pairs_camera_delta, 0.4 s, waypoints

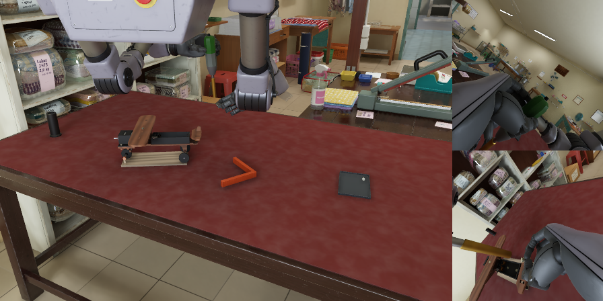R -32 -153 1355, -86 49 -16, -23 -9 97, 0, tips 15 40 108, 21 51 109, 5 44 68, -11 41 61, -27 39 55. L -54 -335 1243, 53 47 -71, -84 40 -37, 27, tips 16 -25 124, 22 -67 126, 5 -67 125, -12 -66 122, -31 -61 109. Base. Camera 1391, -1 -90 -43

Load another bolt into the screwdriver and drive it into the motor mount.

R: position x=-6 y=-18 z=-6 rotation rx=+1.1 ry=-1.8 rz=-0.6 grip=+1 thumb thumb_x=+1 thumb_y=+3 thumb_z=-1 index index_x=+0 index_y=-4 index_z=-2 middle middle_x=+0 middle_y=+0 middle_z=+1 ring ring_x=+0 ring_y=+0 ring_z=+0 little little_x=+0 little_y=+0 little_z=+0 | L: position x=+0 y=+0 z=+0 grip=-15 thumb thumb_x=+4 thumb_y=-33 thumb_z=-12 index index_x=-1 index_y=+20 index_z=-7 middle middle_x=+0 middle_y=+10 middle_z=-3 ring ring_x=-2 ring_y=+3 ring_z=-1 little little_x=+0 little_y=+1 little_z=+0
